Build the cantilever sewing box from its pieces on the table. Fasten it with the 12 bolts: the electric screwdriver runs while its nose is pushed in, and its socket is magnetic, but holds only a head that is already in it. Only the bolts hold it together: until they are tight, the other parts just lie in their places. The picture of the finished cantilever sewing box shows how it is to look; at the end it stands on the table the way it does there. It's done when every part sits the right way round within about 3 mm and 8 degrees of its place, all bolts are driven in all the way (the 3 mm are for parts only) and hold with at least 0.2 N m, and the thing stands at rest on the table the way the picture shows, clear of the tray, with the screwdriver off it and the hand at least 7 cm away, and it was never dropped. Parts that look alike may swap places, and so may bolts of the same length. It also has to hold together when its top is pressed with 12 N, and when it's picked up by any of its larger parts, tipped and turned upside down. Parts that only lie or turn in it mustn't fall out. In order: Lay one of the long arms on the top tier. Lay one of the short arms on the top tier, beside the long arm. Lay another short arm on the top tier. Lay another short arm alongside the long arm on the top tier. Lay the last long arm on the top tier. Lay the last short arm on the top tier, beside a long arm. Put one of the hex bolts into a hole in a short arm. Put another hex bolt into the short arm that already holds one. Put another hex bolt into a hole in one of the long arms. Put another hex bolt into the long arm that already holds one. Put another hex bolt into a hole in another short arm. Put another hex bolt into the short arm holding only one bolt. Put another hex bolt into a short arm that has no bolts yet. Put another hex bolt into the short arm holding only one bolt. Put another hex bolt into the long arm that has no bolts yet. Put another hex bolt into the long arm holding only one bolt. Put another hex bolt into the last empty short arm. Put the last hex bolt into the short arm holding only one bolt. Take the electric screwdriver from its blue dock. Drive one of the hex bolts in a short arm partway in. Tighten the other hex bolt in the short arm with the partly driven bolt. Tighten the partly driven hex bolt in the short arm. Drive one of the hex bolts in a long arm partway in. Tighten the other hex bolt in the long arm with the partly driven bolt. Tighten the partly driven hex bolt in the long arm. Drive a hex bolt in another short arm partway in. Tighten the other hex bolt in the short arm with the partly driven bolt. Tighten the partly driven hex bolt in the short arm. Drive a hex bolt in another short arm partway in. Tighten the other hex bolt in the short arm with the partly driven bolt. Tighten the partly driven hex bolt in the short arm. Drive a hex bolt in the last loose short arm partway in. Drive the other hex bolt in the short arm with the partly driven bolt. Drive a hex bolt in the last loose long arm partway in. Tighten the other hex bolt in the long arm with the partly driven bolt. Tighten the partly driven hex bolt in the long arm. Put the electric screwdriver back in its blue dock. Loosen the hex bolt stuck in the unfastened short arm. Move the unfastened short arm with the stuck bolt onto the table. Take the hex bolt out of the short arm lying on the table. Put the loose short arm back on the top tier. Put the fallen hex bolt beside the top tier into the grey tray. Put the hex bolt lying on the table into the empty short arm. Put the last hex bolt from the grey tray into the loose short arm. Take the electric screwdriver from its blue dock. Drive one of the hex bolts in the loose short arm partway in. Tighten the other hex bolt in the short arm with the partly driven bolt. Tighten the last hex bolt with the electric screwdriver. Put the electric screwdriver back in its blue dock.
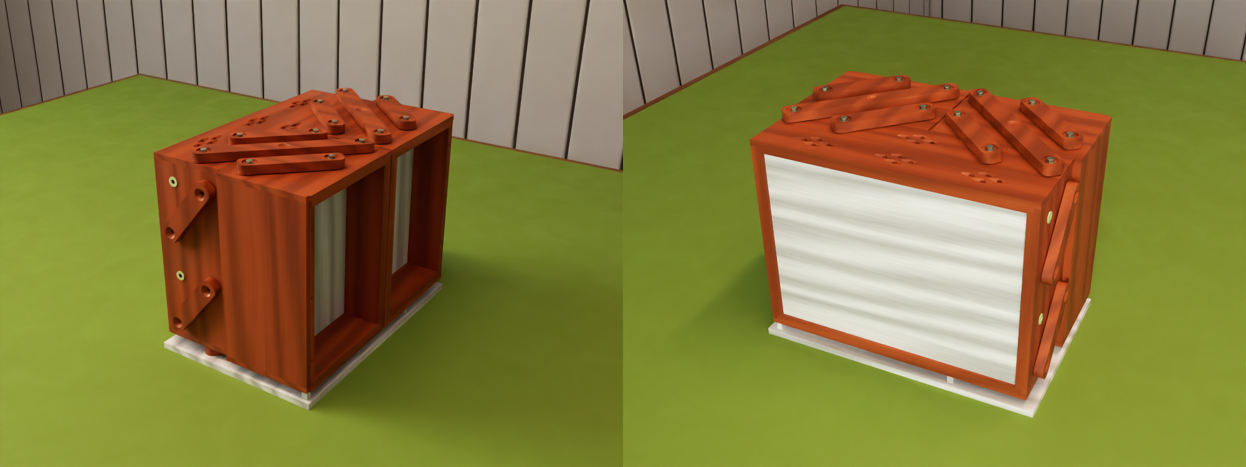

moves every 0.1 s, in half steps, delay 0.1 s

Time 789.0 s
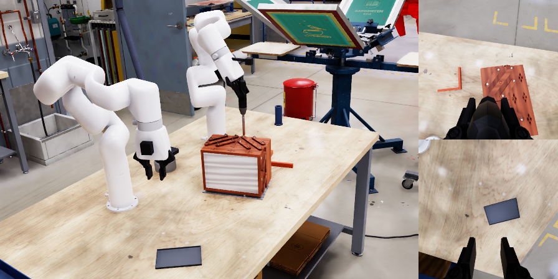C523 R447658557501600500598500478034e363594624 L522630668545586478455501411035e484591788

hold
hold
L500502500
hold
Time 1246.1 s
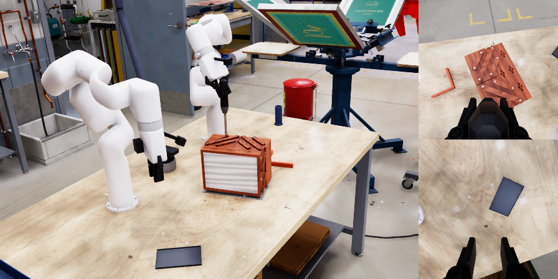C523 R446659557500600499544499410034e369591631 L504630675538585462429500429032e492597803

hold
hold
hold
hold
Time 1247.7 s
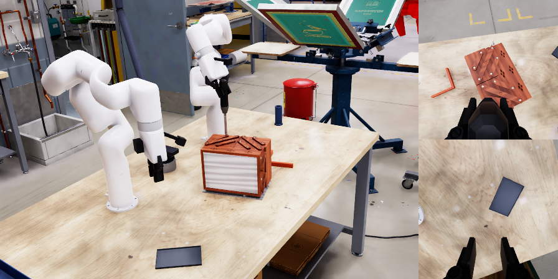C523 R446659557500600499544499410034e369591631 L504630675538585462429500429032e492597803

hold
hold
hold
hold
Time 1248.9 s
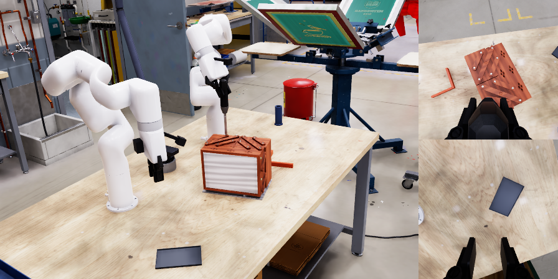C523 R446659557500600499544499410034e369591631 L504630675538585462429500429032e492597803

hold
hold
L502498500
L502490500
L500480500500498500500
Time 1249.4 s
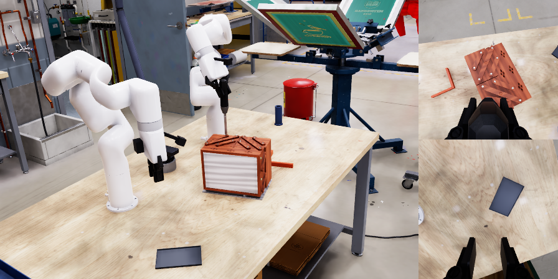C523 R446659557500600499544499410034e369591631 L504630675538585462429500429032e492597803

L498470500498494500500
L498468500498488500500
L500476500500478500500
L498480498500472498500
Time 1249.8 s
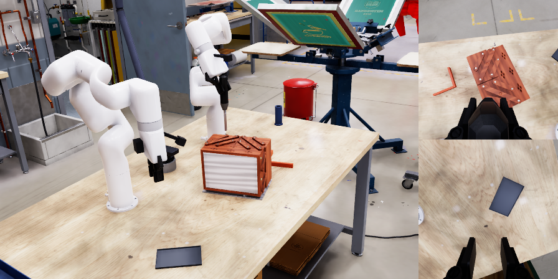C523 R446659557500600499544499410034e369591631 L504626675539585464432500426032e491596802

L498486498500470498500
L498490498500472500500
L498492500500478500500
L498494500500484500500
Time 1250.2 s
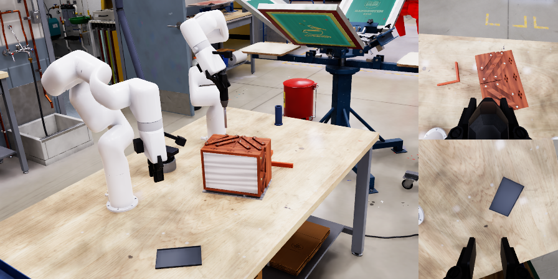C523 R446659557500600499544499410034e369591631 L504623675546584473449500414032e488593796

hold
hold
hold
hold
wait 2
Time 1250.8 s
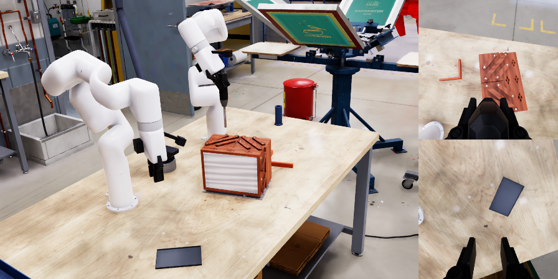C523 R446659557500600499544499410034e369591631 L503623675548585476455500411032e487592794

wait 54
L500494500
L500488500
L502480502
L509474505500498500500
L528472517500492500500
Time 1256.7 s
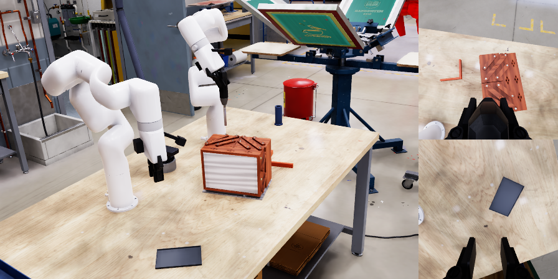C523 R446659557500600499544499410034e369591631 L504620675548585476455500411032e487592793

L558474535500484500500
L583480550500476500500
L592484555500474500500
L594488559500474498500
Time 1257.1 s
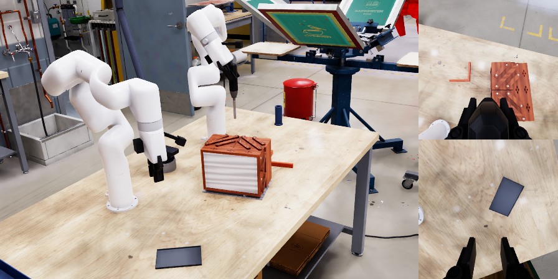C523 R446659557500600499544499410034e369591631 L516616682550585482466500406032e486593796

L598488561500474500500
L598488561500474500500
L598490561500472500500
L592492557500474498500
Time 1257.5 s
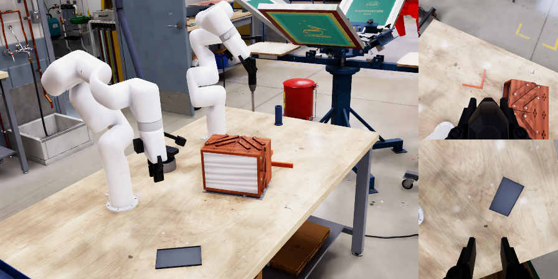C523 R446659557501600499544499410034e369591631 L537614695552585491484500401032e484595799

L592494557500474500500
L581494552500476500500
L564494540500482500500
L543496526502488498500
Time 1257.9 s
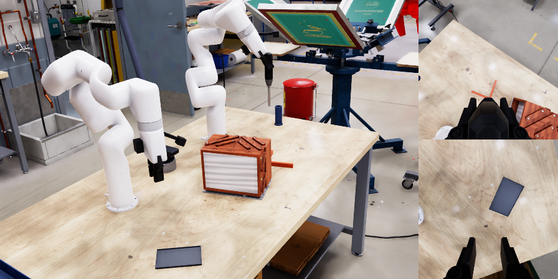C523 R446659557500600499544499410034e369591631 L554613706553585501502500400032e482595799

hold
L502498502
hold
hold
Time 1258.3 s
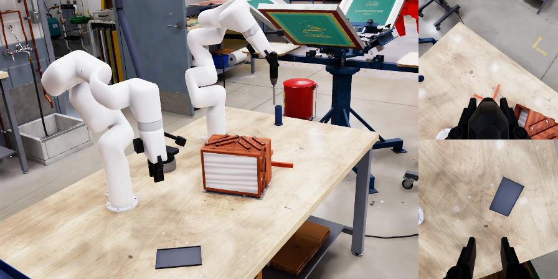C523 R446659557500600499544499410034e369591631 L558613708554584503505501400032e482595798

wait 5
R500500502
R508500519
R516500541
R529500570e474510504
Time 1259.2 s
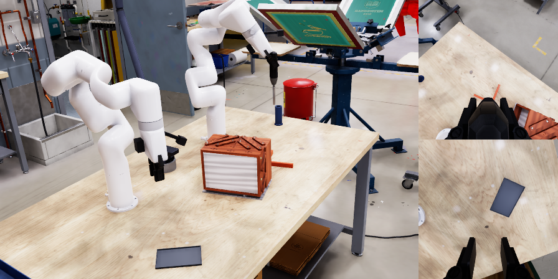C523 R447659559501600499544499410034e369591631 L558613708554584503505500400032e482595798

R537502589
R544502604
R542504606
R542504606
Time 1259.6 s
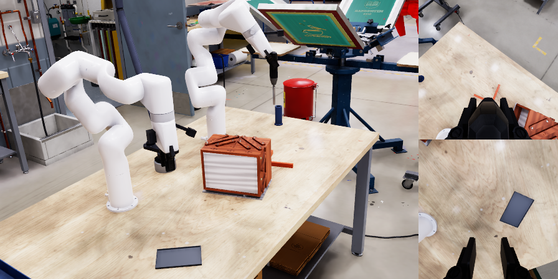C523 R455659577500600499544499410034e364593633 L558613708554584503505501400032e482595798

R542504604
R544504606
R544504604
R544504606
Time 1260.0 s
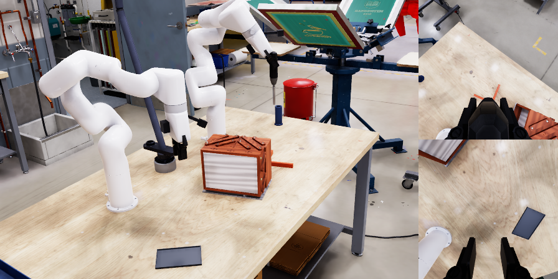C523 R464660599500600499544499410034e362594634 L558613708554584503505501400032e482595798

R546504606
R546506604
R544506604
R544506604
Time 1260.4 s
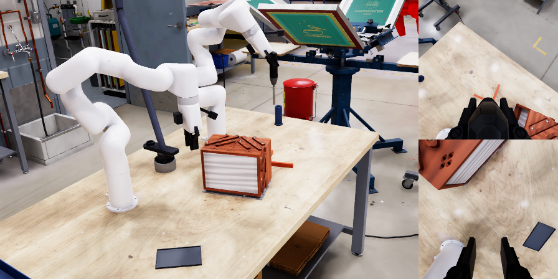C523 R473661620500600499544499410034e366592633 L558613708554584503505501400032e482595798

R546504606
R544508602
R544508606
R544512600
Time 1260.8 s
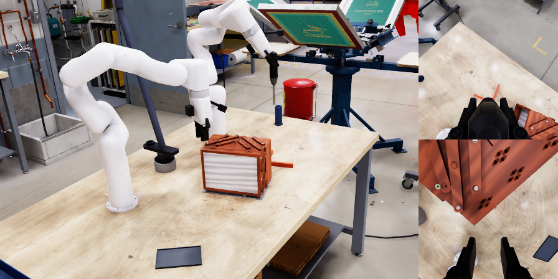C523 R482662642500600499544499410034e375589633 L558613708554584503505501400032e482595798

R544512602
R541516596
R537518589
R526524566
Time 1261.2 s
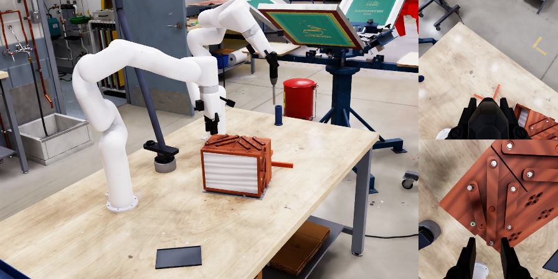C523 R491665663500600499544499410034e387587634 L558613708554584503505501400032e482595798

R515524533
R507518509
hold
R500500500
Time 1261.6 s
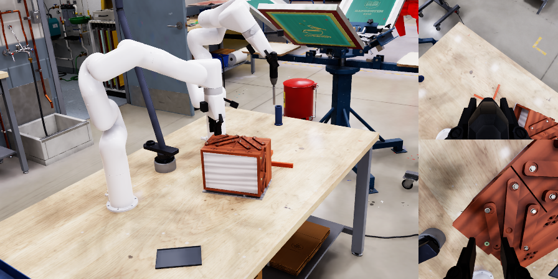C523 R493669669500600499544499410034e394586635 L558613708554584503505500400032e482595798

hold
hold
hold
hold
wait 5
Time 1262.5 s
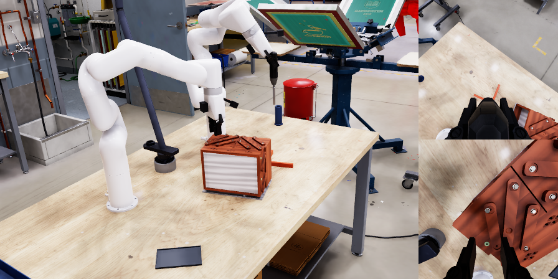C523 R493669669500600499544499410034e394586635 L558613708554584503505500400032e482595798

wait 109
R500496500 L491498493500502500500
R500490500 L472500479500506500500
R498482496 L446502461500512500500
R495478488 L427504449500514500500
R487476469 L414506442500516500500
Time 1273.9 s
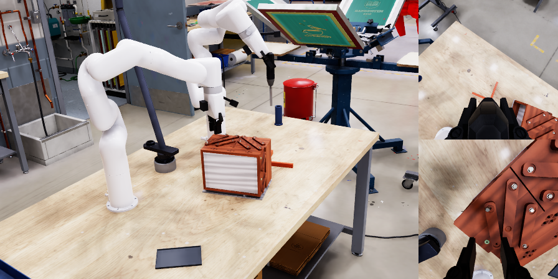C523 R493667669500600499544499410034e393586635 L553613704554584501501500400032e482595798

R476480438 L408506439500518500500
R463484411 L406506437500520500500
R458488400e436510486 L407508433500520500500
R456490400 L409510434500518500500
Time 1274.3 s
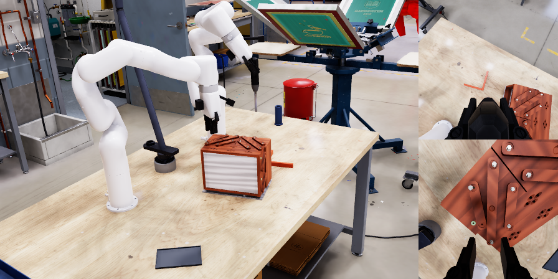C523 R489663657501600499544499410034e385587634 L534615692553584494488500401032e483594796

R454494394 L407508431500520500500
R454494396 L407508433498520500500
R454494396 L409508434500518500500
R456492398 L411508436500518500500
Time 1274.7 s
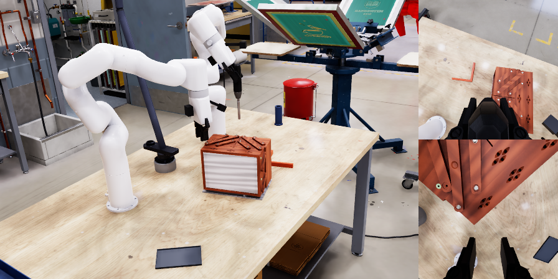C523 R479661637501600500544499410034e373590632 L516617678552584487475501403032e485591790

R458494396 L407512435500520500500
R458496394 L410514436498520500500
R458496396 L412518440500518500500
R456494396 L423518447500516502500
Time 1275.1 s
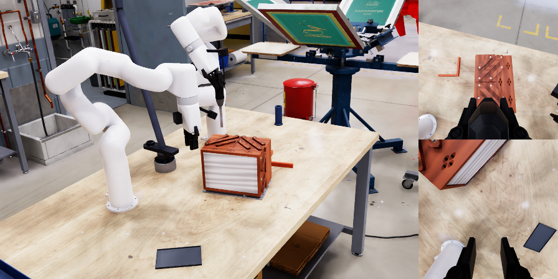C523 R471660615501600500544500410034e365593633 L497620665550584480463501407032e486588780

R456498396 L440522460500512502500
R458498398 L468518477498506500500
R458496398 L487510491
R458496396e503498494
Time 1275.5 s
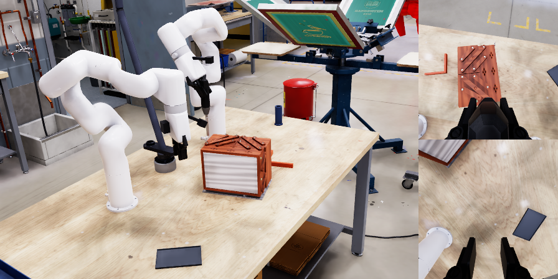C523 R462660594501600500544500410034e362594634 L485624657548585476455500411032e486587772

R458496396 L500496500
R456496396
R458494396
R461496407
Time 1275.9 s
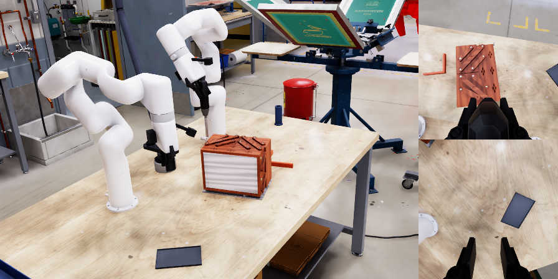C523 R453659573501600500544500410034e364593633 L484625656548584476455500411032e486587772

R471498430
R482498456
R492500479
hold
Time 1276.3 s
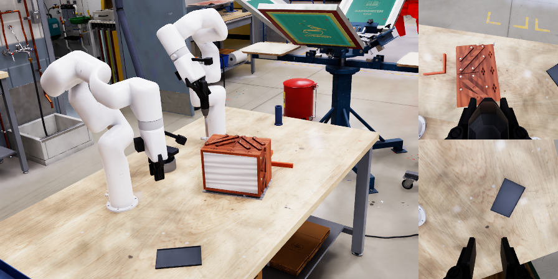C523 R446658557501600500544500410034e369591631 L484625656548584476455500411032e486587772

hold
hold
hold
hold
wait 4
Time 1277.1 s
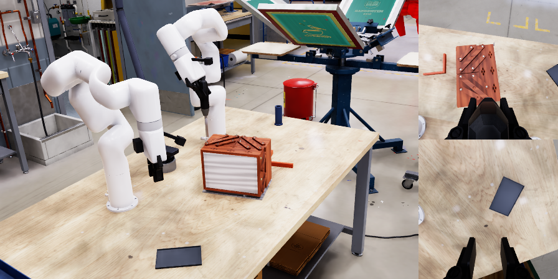C523 R446658557500600499544499410034e369591631 L484625656548584476455500411032e486587772

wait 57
L500500500
L498504500
L498510500
L498514500
L498516500
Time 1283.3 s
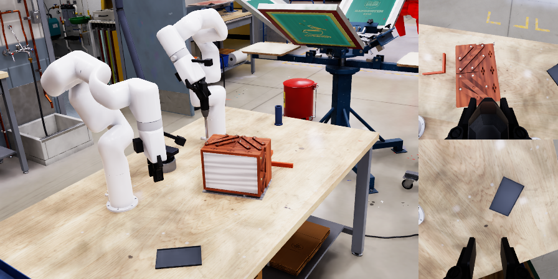C523 R446658557500600499544499410034e369591631 L484626656548584476455500411032e486587772

L498514500
L498510500
L498506500
L500506500
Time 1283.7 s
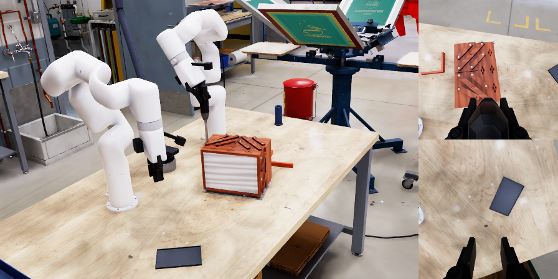C523 R446658557500600499544499410034e369591631 L484629656548584476455500411032e486587773

L500504500
L500504500
L500502500
L500504500
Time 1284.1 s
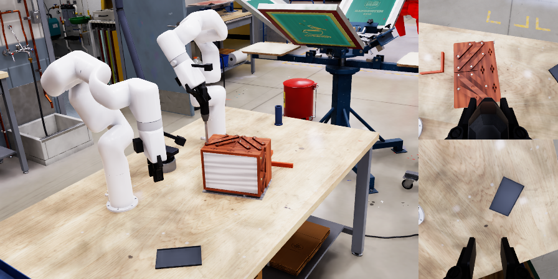C523 R446658557500600499544499410034e369591631 L484630656548584476455500411032e486587773

hold
L500506500
hold
L498504502
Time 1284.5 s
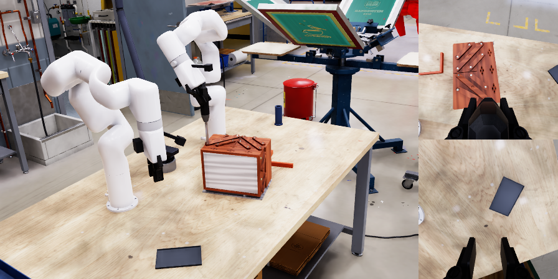C523 R446658557500600499544499410034e369591631 L484631656548584475455499411032e486587773

hold
hold
hold
hold
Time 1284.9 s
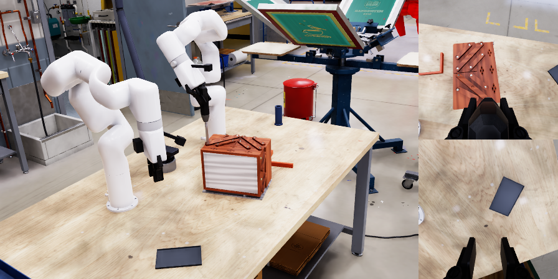C523 R446658557500600499544499410034e369591631 L484631656549584475455499411032e486587773

hold
L500502502
hold
hold
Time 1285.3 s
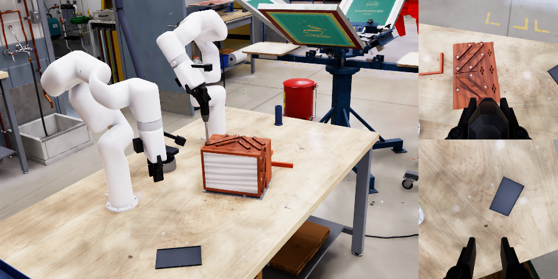C523 R446658557500600499544499410034e369591631 L484631656549584475455499411032e486587773

hold
hold
hold
hold
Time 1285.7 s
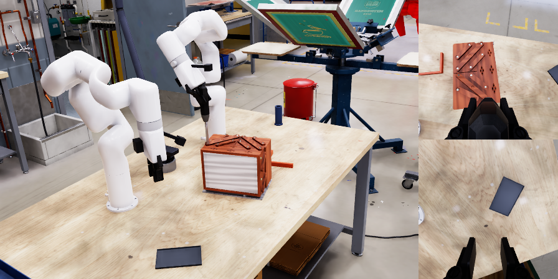C523 R446658557500600499544499410034e369591631 L484631656549584475455499411032e486587774

hold
hold
hold
L496502502
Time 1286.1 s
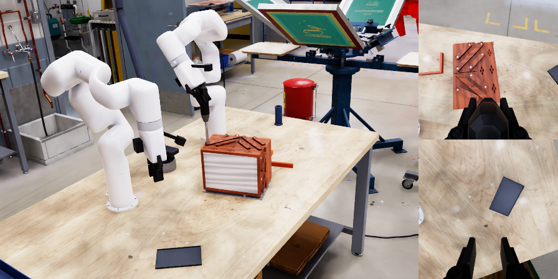C523 R446658557500600499544499410034e369591631 L484631656549584475455499411032e486587774

L494500505
hold
L494502505
L496502504
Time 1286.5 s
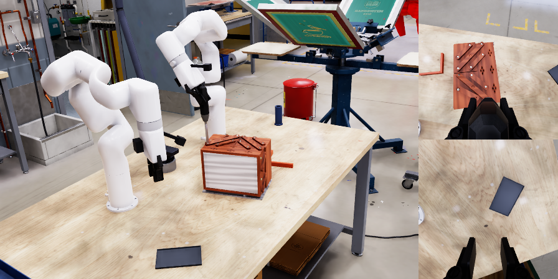C523 R446658557500600499544499410034e369591631 L484631657549583475455499411032e486587774

L498502504
L500502504
L502504502
L502502502
